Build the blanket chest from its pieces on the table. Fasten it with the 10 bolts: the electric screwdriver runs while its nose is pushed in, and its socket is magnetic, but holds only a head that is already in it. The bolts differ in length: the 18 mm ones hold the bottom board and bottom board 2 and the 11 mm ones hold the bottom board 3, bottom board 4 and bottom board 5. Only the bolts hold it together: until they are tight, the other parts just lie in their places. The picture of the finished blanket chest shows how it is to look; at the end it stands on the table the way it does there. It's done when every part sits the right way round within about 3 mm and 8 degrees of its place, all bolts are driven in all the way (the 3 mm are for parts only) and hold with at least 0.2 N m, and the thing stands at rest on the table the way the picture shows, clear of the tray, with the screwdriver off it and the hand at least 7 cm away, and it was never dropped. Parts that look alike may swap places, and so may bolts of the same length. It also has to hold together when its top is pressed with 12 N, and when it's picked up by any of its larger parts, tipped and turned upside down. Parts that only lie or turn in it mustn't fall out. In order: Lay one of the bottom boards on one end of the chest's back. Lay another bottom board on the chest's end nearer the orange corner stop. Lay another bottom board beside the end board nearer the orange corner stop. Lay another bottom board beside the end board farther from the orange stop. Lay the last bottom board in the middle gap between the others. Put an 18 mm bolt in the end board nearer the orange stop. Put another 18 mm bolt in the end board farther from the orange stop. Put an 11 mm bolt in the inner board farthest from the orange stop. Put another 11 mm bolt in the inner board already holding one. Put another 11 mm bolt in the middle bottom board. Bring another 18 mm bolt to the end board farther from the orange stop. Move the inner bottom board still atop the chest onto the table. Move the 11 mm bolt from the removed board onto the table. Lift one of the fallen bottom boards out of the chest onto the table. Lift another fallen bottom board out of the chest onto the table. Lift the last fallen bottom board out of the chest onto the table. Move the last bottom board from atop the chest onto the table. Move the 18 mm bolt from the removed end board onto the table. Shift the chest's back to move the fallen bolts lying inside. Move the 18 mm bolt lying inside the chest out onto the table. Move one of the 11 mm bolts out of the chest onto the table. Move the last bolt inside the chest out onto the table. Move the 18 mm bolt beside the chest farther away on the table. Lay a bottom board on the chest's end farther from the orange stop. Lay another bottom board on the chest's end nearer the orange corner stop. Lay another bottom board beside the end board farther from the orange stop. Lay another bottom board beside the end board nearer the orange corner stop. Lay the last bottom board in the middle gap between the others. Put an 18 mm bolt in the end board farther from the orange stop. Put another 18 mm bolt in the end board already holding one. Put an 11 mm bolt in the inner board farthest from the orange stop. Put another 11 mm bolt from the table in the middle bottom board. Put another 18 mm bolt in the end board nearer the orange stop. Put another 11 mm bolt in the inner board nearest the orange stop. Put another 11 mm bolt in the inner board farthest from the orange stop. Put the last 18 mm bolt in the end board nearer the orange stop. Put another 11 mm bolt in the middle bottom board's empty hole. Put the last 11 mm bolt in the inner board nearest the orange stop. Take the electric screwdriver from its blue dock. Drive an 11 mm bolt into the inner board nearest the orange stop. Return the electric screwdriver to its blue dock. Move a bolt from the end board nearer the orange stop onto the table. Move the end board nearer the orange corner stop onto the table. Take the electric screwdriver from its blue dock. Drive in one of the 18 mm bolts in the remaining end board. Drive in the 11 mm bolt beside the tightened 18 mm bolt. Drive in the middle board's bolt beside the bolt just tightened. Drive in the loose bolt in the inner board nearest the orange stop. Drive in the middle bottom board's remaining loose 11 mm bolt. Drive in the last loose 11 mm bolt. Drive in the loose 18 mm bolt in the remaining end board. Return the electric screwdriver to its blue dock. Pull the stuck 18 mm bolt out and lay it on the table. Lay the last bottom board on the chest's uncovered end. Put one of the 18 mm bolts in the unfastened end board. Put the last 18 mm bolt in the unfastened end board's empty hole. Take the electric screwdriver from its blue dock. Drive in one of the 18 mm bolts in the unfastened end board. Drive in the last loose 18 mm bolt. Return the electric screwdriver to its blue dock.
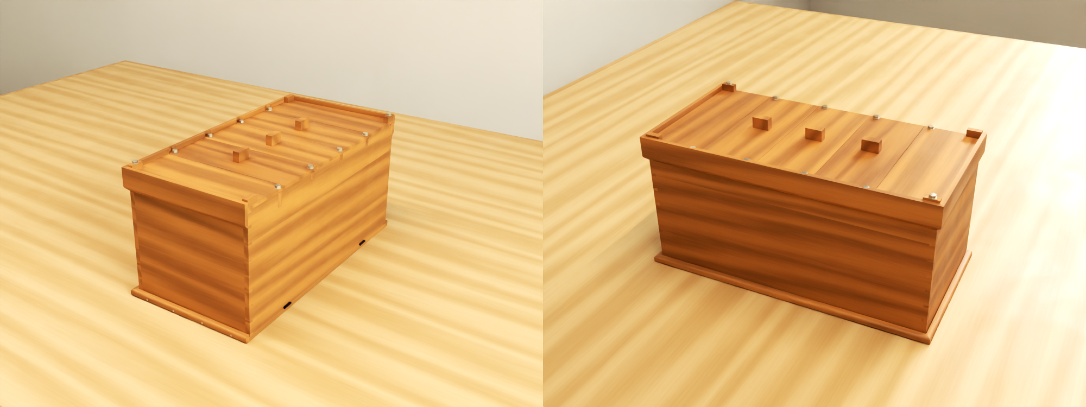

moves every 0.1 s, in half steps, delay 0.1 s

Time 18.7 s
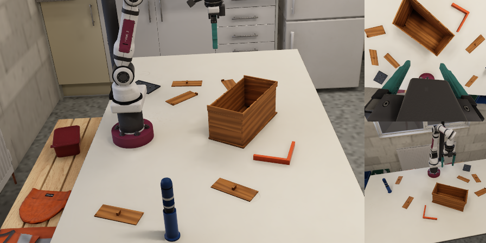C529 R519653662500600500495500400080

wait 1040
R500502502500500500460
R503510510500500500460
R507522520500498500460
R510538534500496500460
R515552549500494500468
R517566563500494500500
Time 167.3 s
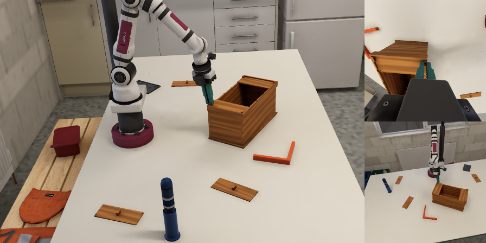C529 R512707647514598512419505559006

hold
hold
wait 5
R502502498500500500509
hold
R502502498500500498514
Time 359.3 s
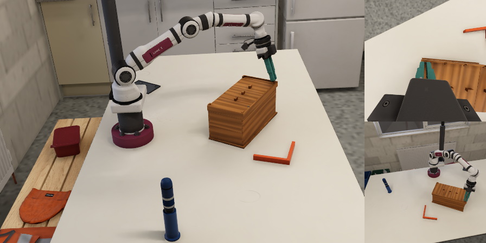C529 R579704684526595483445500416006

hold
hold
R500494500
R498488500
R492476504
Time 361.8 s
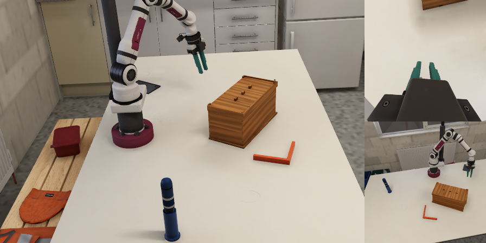C529 R506712735522598503430518431022

R413548557506506506500
R413546555506506506500
R413540555506504506500
R411538557506504508500
R411536559504506508500
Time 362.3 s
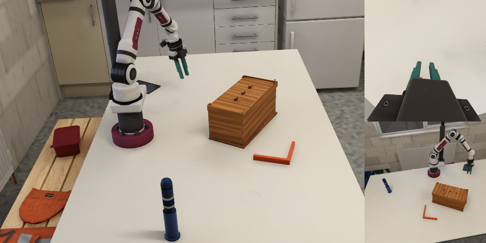C529 R484723749519598506426518435022

R413538559504506508500
R413540557506506508500
R415540557506506508500
R415538557505508510500
R421534554505508510500
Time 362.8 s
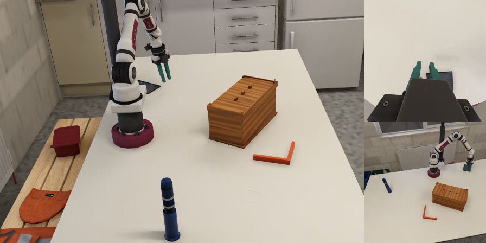C529 R461732764514599508422516440022

R432530548504508508500
R450522537502506506500
R467512524502504506500
R483506513
hold
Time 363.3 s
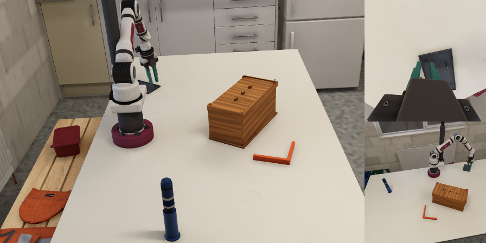C529 R446739774509599509417512445022

hold
hold
hold
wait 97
R500500500500500500489
R500502500500496500500
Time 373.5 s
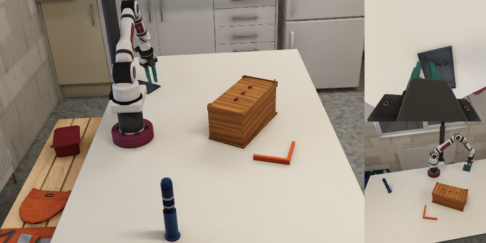C529 R445739775508599510417512445022

R500504500500494500500
R502510500500490500500
R502514502500488500500
R502518502500490500500
R500518502500492500500
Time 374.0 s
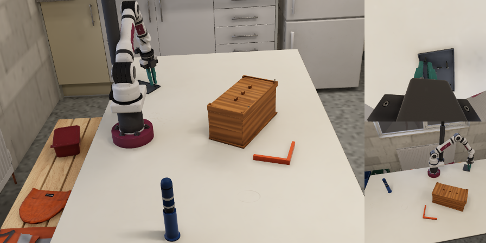C529 R446741775507599510422512439011

R500514502
hold
R500502500
R500502498500500500489
hold
hold
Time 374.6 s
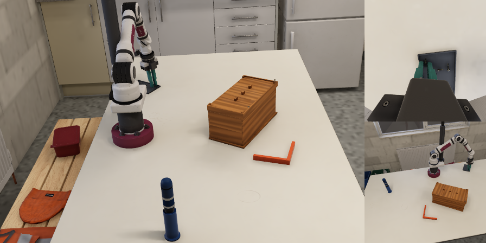C529 R446743775507599511423512437011

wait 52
R500500500
R502494500500500502500
R508482494502502504500
R517466481505506510500
R532454468507510516500
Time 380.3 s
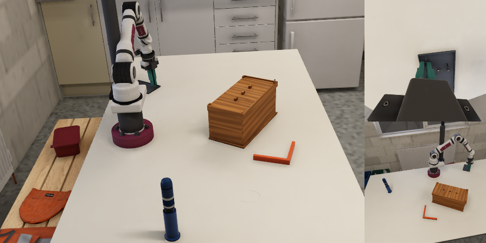C529 R446742774506599511423512437006

R548450457509514522500
R559450449511516525500
R567450440511516523500
R571452438513514521500
R573454438513514519500
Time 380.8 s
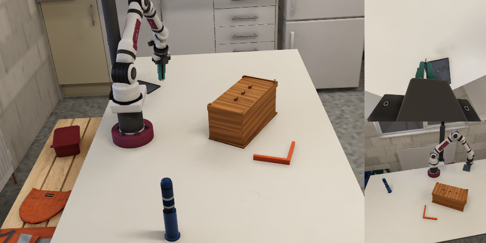C529 R459729763490597521415502448006

R573458438513514517500
R573460438515514515500
R573460438515512515500
R575460436515512513500
R577462436515512511500
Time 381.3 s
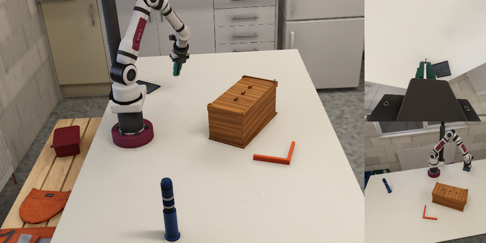C529 R478717747478590537409495458006

R579462434517512511500
R582464433517512511500
R584466431517512509500
R584468433516512507500
R583466437518514507500
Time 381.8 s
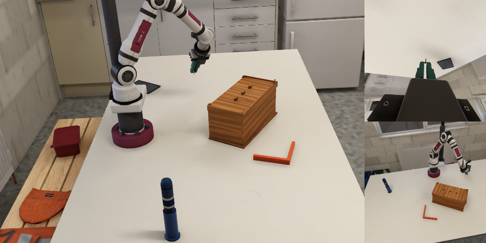C529 R499707730474581553406491467006

R581466440518514505500
R581470440520514505500
R581476438520514505500
R579478436520514503500
R579480434522516501500
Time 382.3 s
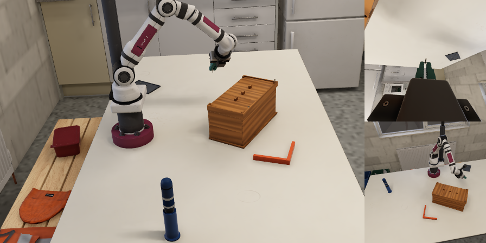C529 R520699714477568569403491477006

R581482434524516501500
R584482433524518501500
R588484431524518499500
R592486431526520497500
R590490431528522496500
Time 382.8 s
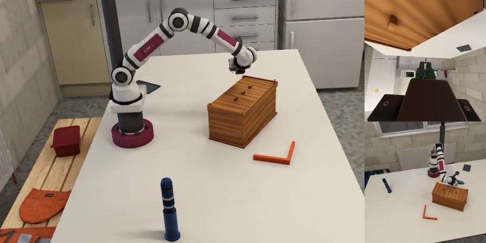C529 R541694696487552584401493489006

R588498431530524494500
R588506433532526490500
R583514437531528488500
R571524446529526488500
R556530457524522491500
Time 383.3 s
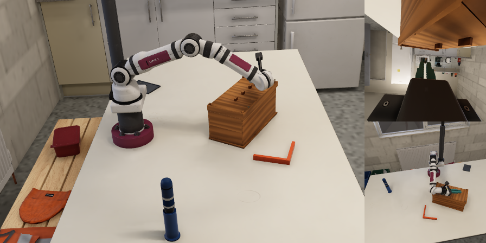C529 R564694679507529596400499507006

R537532472516516493500
R521528485508510496500
R510522493504506498500
R502514498
hold
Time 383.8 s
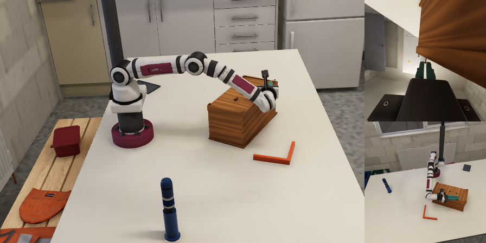C529 R572701672519516597402503519006

hold
hold
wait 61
R502500500
R502502500
R502504500
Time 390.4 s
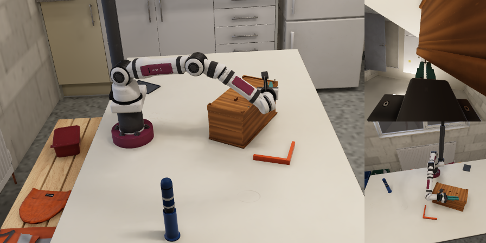C529 R572702672520516597402503519006

R502506502
R500506502
R498506500
hold
R500504500
